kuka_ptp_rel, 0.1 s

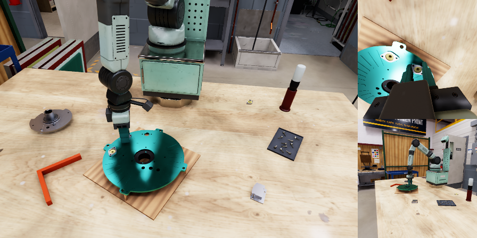R joints 11 48 -4 125 27 7 34, 360 -122 58, 0 1 -100, -96 -27 0, 26. Camera 916 107 600, -78 -6 -62, -11 99 3

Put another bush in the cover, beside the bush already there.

PTP_REL {A1 -0.08, A2 0.13, A3 -0.05, A4 -0.21, A5 0.02, A6 0.09, A7 0.04}
GRIP(0.5)
